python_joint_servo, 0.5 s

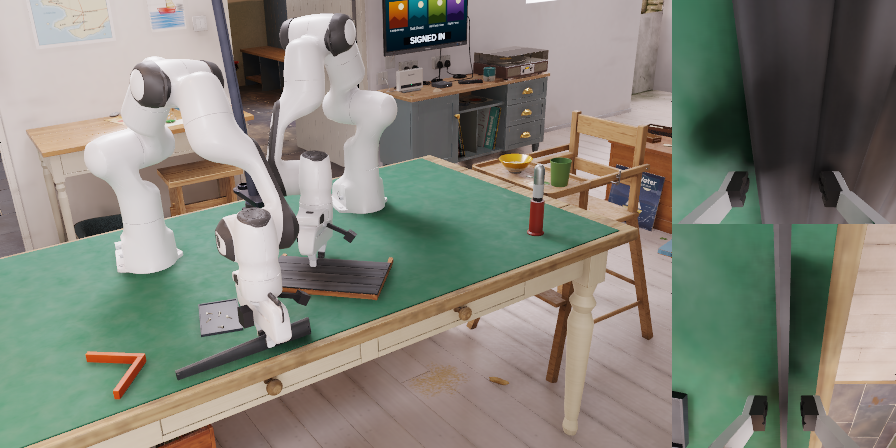R joints 21 38 -12 113 15 30 89, 657 -276 31, 0 -1 -100, 100 -1 0, 28. L joints 67 26 -10 144 41 4 61, 368 14 27, 10 -10 -99, 69 -71 14, 59. Camera 1823 -744 797, -81 45 -38, 51 86 -5
right.servo_j([0.366, 0.671, -0.216, 1.976, 0.256, 0.526, 1.554])
right.gripper.move(0.028)
left.servo_j([1.161, 0.456, -0.179, 2.505, 0.719, 0.071, 1.060])
left.gripper.move(0.059)

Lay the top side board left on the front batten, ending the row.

right.gripper.move(0.019)
